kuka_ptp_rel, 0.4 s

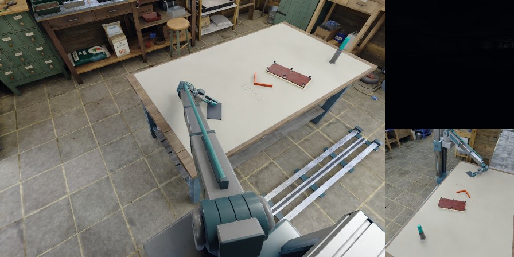R joints 22 70 226 226 -62 -105 -62, 688 -469 24, -70 -63 -34, 67 -74 0, 10. Torso joints 680. Base. Camera 18 130 902, 51 -33 -79, -54 -84 0

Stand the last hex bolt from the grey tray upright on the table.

PTP_REL {A1 0.00, A2 -0.11, A3 0.3, A4 0.4, A5 0.02, A6 0.06, A7 0.10}
